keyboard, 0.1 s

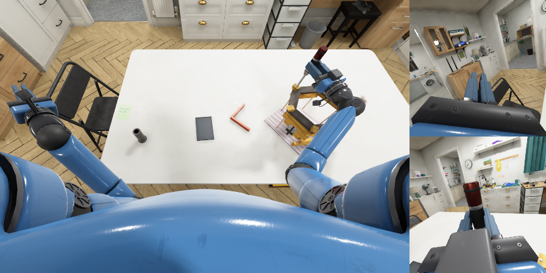R 449 483 564, -35 -3 94, 94 0 35, 30. L -586 409 362, -70 -8 71, 58 50 64, 8. Base. Head 0 64. Camera 826, 0 90 44, 100 0 0

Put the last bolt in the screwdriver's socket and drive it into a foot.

R> f1 x30
